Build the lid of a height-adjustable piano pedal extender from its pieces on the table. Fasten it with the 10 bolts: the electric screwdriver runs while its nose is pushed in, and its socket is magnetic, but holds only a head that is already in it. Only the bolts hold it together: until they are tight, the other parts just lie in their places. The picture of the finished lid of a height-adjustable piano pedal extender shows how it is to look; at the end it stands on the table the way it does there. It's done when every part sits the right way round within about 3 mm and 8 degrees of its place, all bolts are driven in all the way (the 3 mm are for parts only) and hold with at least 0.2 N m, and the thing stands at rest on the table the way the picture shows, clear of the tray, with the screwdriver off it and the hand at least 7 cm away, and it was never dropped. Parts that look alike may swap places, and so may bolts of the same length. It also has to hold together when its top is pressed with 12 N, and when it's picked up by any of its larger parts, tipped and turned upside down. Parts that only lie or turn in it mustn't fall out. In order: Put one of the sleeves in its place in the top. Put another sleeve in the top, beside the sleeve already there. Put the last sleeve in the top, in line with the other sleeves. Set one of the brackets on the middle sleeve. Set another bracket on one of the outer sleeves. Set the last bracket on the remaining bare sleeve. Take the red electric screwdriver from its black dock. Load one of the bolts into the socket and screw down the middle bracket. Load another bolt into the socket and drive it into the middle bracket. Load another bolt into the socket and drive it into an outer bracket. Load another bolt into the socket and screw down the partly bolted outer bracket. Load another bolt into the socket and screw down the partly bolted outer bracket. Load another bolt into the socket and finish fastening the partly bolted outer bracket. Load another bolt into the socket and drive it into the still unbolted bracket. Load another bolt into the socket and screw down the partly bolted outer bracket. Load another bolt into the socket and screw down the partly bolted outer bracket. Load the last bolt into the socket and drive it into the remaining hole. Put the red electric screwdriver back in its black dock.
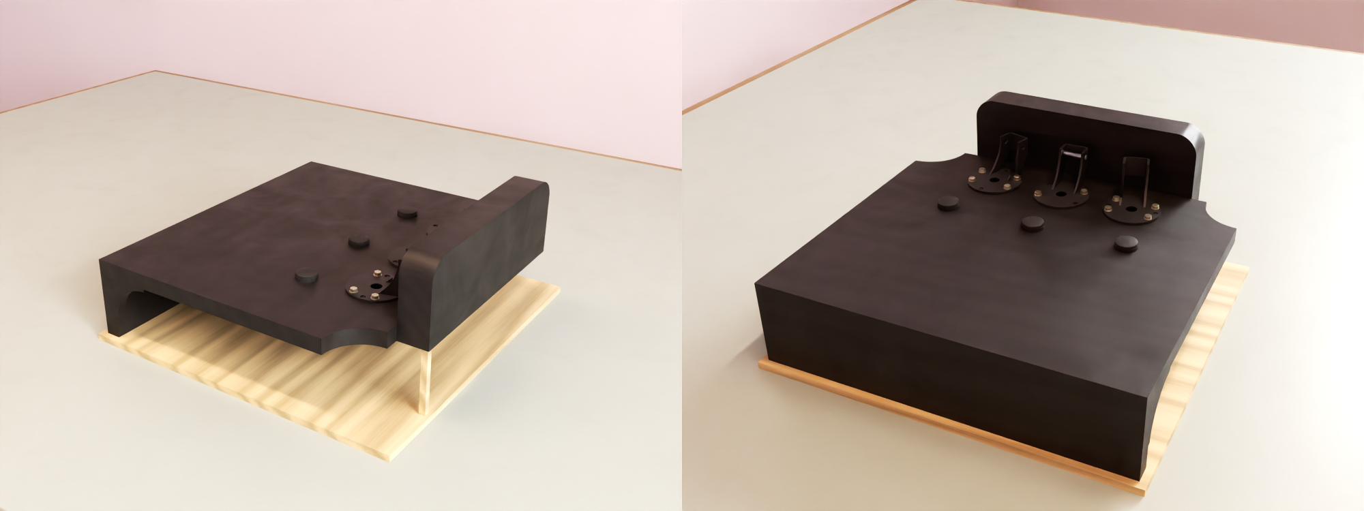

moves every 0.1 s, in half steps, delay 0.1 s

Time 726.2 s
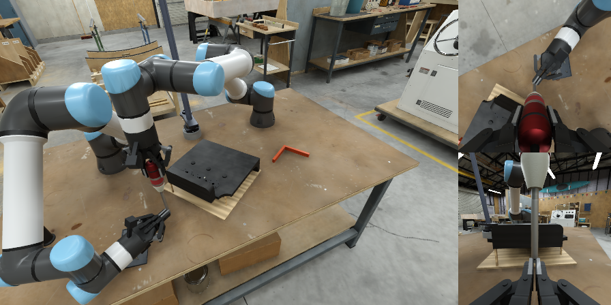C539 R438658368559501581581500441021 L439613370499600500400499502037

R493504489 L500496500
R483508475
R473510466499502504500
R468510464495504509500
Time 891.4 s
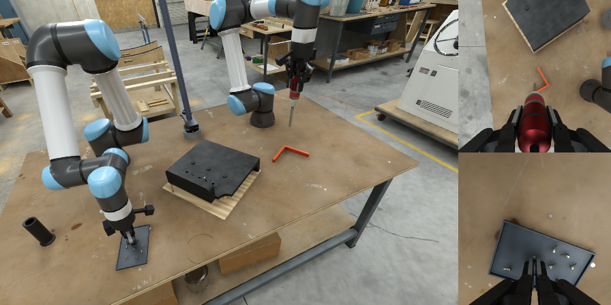C539 R408677354496600497554500416002 L557588454499600500459499591037

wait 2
R499492502
R499480502
R499474502
R500476500
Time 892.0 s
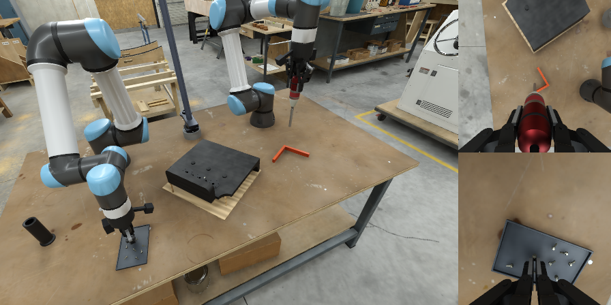C539 R408673354496600497554500416002 L557588454499600500459499591037

R500486500
hold
hold
hold
hold
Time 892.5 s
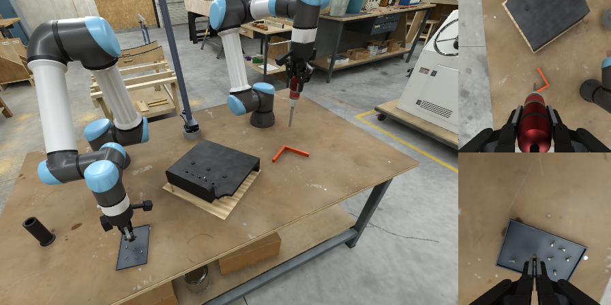C539 R408671354496600497554500416002 L557588454499600500459499591037

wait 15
R502494501501498498500 L496496494
R504484499503498497500 L487494483
R506478500509498492500 L473490466
R512486502515496486500 L457486446
R516494501520494479500 L443484431500498500500
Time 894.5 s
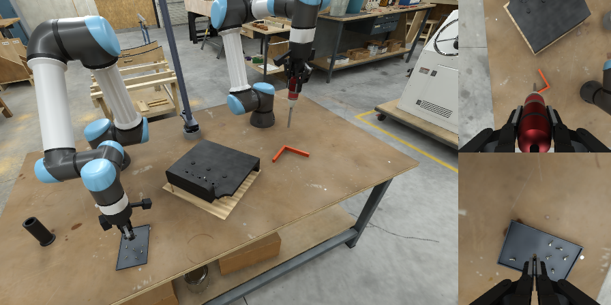C539 R409668354500600501556501417002 L552587448499600501458499591037

R518494502525492475500 L436486424
R520494504526492473500 L433488423
R520494504526492473500 L430490424
R520494504526492473500 L428492424499498502500
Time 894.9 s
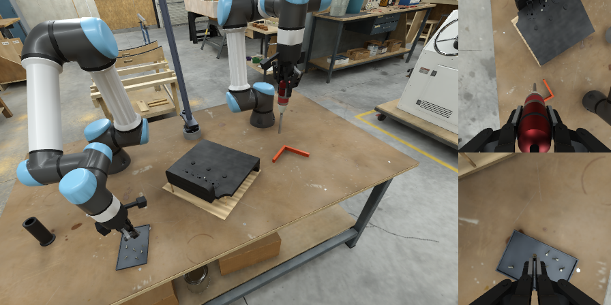C539 R413667355517597519561504421002 L538584432500600501458499591037

R520492502526492473500 L429494422
R520494502528492473500 L426498423
R520492504528494473500 L424502429
R518492504526494473500 L421506432497498501500
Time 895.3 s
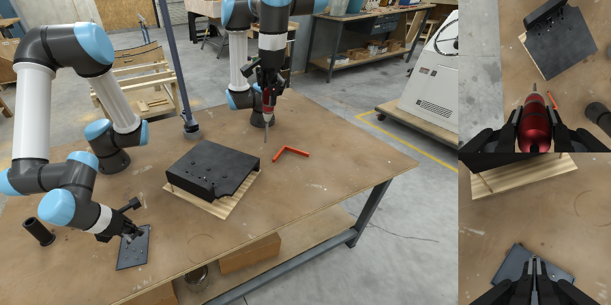C539 R418665356533587537567507426002 L522584416500600501457499590037

R518492502526492473500 L419506433
R520492502528492473500 L416508435
R520492502528492473500 L410512435
R518494502526492473500 L409518436499498502500
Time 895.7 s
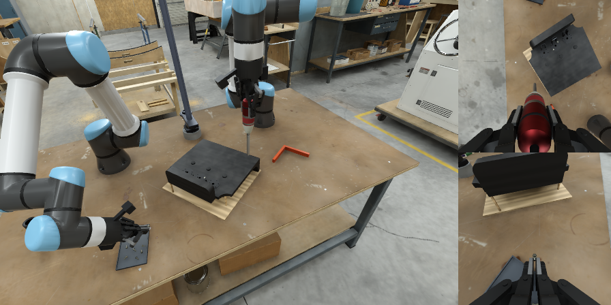C539 R422663356546570554572507431002 L504585401500600501456499590037

R520494504526492473500 L412520440
R520494504528492473500 L416522443
R520494504528492473500 L416524449
R520496504526492473500 L416526455
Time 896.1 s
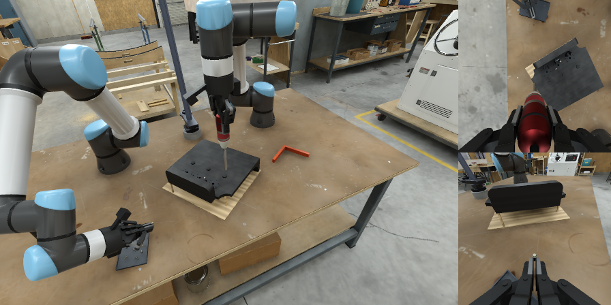C539 R426662357554550568577505436002 L485590389500600501455499589037

R520494504526492473500 L411530456
R522494509525492477500 L409534457500498500500
R526496523518494483500 L412536461
R527496534512496489500 L414538466497498501500
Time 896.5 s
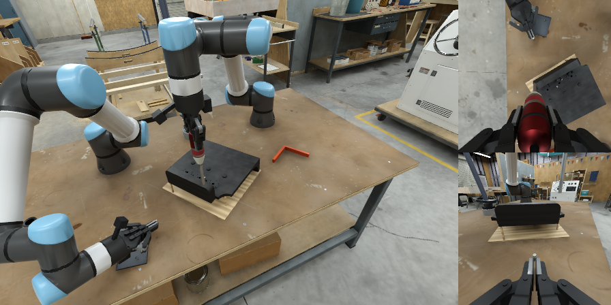C539 R431660359557528578581501441002 L466597379500600501454499589037

R524496531506500494500 L416542468
R518498523 L417544471
R509500511500500500500 L425542473
L438532477
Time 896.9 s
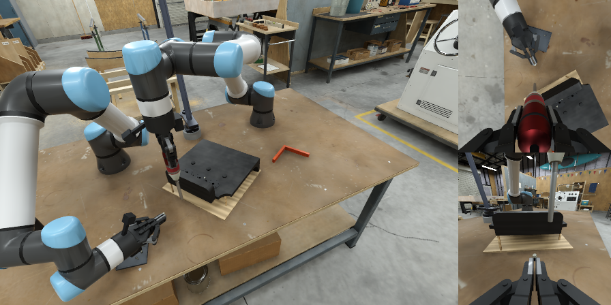C539 R435660365557522579581500441002 L448607373500600500454500589037

L456524486500498500500
L473516491
hold
hold
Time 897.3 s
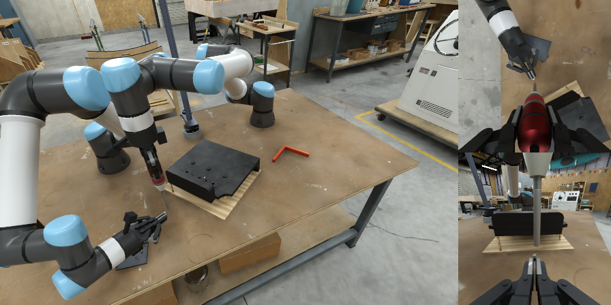C539 R435660365557522579581500442002 L439612370500600500453500588037

hold
hold
L500498500
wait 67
R500498500503500499508
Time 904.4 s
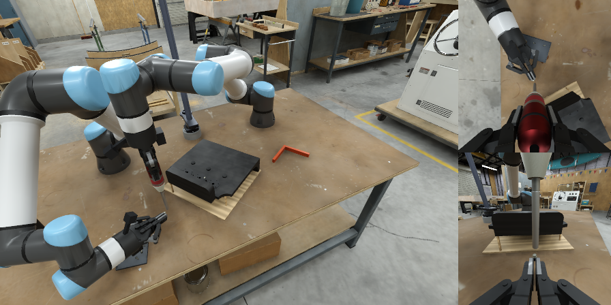C539 R435660365557522579581500442002 L439612370500600500453500588037

R501498503506500496500
R504500506509500492500
R506502508514500490500
R508504509519500487500
